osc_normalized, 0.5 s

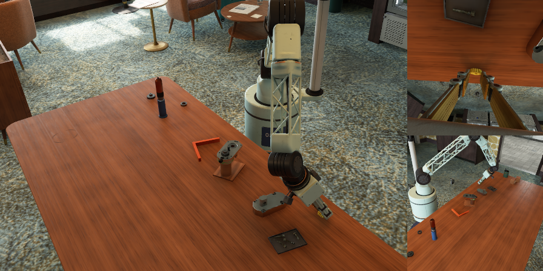R 759 125 46, -25 47 -85, -88 -47 0, 32. Base. Camera 1876 -179 1161, -82 -8 -57, -6 100 -6

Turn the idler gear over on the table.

[-0.019, 0.043, 0.010, -0.469, -0.212, -0.173, 1.00, 0.000, 0.000, 0.000]
